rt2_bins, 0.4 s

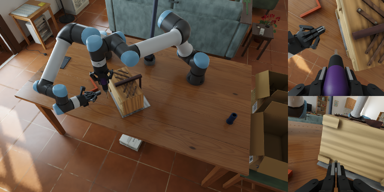R 544 -205 111, -84 49 -23, 44 87 23, 2. L 579 -99 320, 0 0 -100, -50 87 0, 35. Camera 1204 376 1169, -57 -20 -80, -34 94 0

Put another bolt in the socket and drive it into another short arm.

0 152 174 133 110 158 89 255 128 128 128 128 128 128 178
